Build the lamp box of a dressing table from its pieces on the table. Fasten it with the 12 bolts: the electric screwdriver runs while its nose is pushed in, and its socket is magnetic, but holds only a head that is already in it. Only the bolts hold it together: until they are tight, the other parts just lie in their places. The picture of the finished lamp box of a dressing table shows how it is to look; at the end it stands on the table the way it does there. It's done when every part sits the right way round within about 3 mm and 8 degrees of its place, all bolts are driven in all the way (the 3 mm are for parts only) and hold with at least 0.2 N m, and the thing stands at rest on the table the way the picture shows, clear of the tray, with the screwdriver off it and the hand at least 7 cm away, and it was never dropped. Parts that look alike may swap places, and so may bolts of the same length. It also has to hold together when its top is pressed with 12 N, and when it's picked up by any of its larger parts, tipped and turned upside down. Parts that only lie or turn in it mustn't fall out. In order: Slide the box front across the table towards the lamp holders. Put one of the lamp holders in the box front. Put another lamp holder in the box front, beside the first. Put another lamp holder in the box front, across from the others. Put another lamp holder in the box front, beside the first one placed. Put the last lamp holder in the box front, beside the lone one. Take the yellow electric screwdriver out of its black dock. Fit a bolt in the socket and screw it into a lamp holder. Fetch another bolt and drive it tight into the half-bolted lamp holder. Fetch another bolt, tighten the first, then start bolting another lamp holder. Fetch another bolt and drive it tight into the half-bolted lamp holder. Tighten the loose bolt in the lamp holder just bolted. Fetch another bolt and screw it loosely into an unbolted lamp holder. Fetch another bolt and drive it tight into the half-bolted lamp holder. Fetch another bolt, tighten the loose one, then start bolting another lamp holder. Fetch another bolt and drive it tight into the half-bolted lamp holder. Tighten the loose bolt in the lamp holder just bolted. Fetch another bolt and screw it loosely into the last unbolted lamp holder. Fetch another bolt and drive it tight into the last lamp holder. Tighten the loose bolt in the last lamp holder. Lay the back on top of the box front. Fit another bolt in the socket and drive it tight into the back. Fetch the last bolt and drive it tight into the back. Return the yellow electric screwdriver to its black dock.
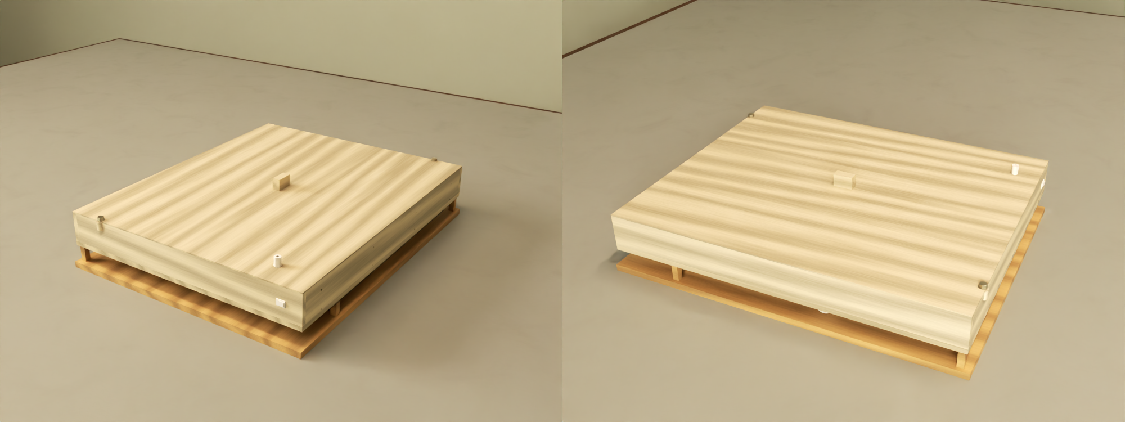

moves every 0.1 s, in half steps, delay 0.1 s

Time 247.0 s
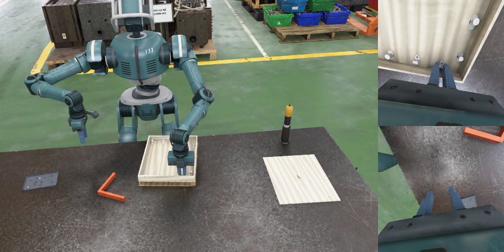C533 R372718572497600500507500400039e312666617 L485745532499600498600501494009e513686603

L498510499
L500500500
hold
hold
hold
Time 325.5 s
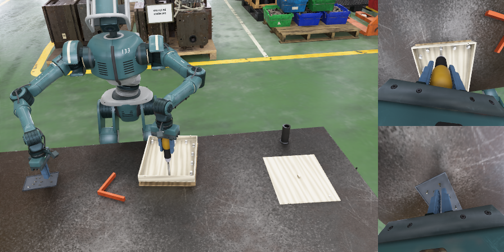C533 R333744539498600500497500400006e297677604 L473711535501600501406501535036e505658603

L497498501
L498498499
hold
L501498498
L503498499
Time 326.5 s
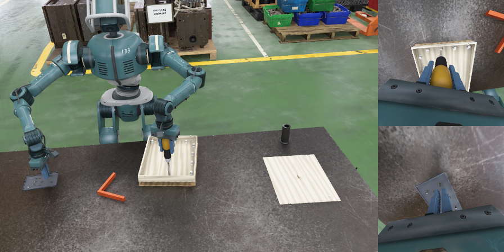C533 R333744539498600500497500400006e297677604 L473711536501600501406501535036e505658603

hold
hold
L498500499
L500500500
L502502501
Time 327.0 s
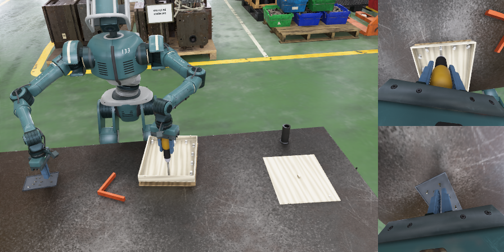C533 R333744539498600500497500400006e297677604 L472711536501600501406501535036e505659603

hold
L500502500
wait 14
L500500500
hold
L501498498
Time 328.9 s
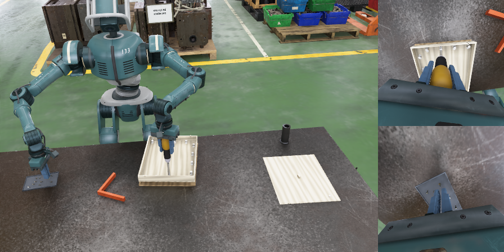C533 R332744539498600500497500400006e297677604 L472712536501600501406501535036e505659603

L502498496
hold
L501498498
hold
hold
L499498502
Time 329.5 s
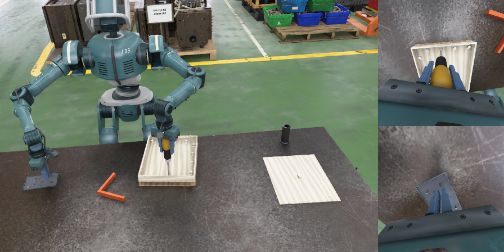C533 R333744539498600500497500400006e297677604 L473712535501600501406501535036e505659603

L498498504
L497498501
L496498498
L497500496
L502498496
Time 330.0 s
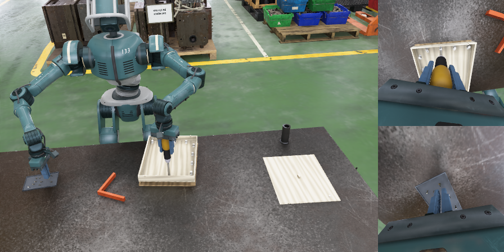C533 R333744539498600500497500400006e297677604 L472712535502600501406501535036e505659603

hold
L504498500
hold
L502500501
L499500502
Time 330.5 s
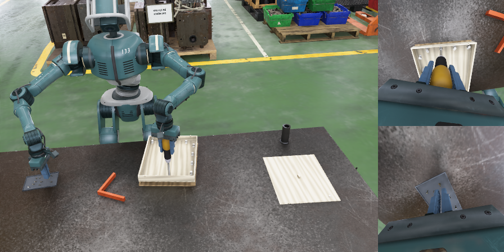C533 R332744539498600500497500400006e297677604 L473712535501600501406500535036e505659603

hold
L499498502
L500498500
hold
L501498498
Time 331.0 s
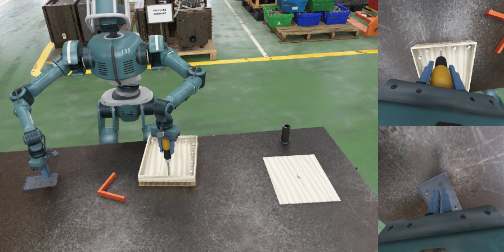C533 R333744539498600500497500400006e297677604 L473712535501600501406500535036e505659603

hold
hold
L500498500
hold
hold
hold
hold
hold
hold
hold
hold
hold
hold
hold
hold
hold
hold
hold
L500500500
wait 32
R500502500
R499512502500504500500 L500502500
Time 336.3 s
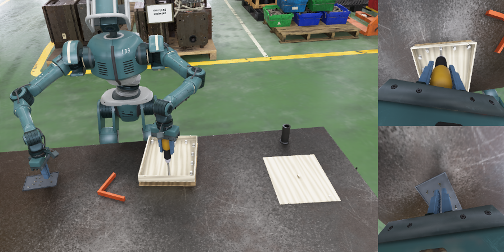C533 R332744539498600500497500400006e297677604 L473712535501600501406501535036e505659603

R496524503500506500500 L500504500
R495532502500506500500 L500508500
R496534500500506500500 L500512500
R499528502 L500512500
R499516502 L500512500
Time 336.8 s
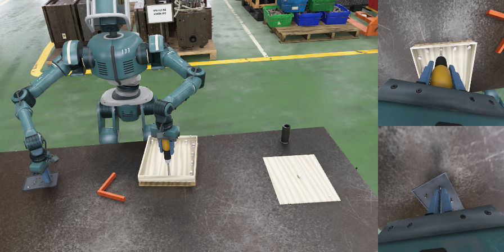C533 R332751539498600501492500400006e298679604 L473713535501600501406501535036e505659603

R500506500
hold
hold
R501500498500500500495
hold
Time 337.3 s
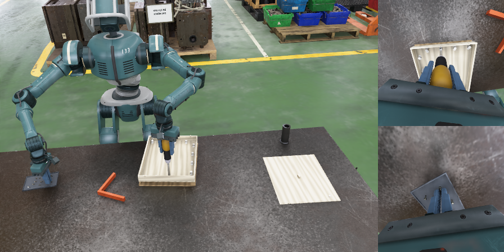C533 R332752539498600500492500400005e299680604 L473713536501600501406501535036e505659603

hold
hold
hold
L500506500
L500504500
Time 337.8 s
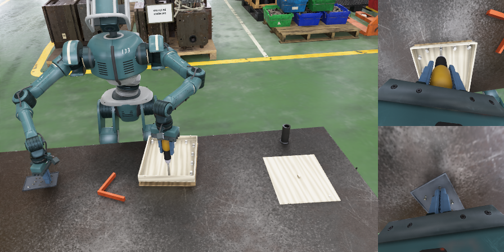C533 R332752539498600500492500400002e299680604 L473713535501600501406501535036e505659603

L500500500
L500498500
hold
L500500500
hold
